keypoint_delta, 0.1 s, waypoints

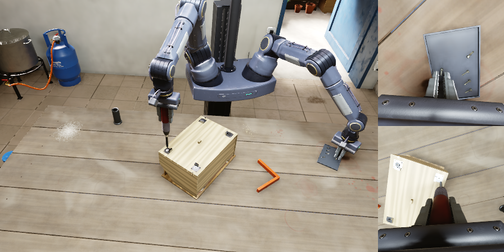R -86 710 827, 0 100 1, -97 0 26, 32. L 742 1014 907, 0 100 0, -67 0 74, 9. Base. Camera 1033, 1 67 74, 100 -1 0

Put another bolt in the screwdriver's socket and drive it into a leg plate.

R500498499491500504510501498 L501498500494500503502500497 B500501500
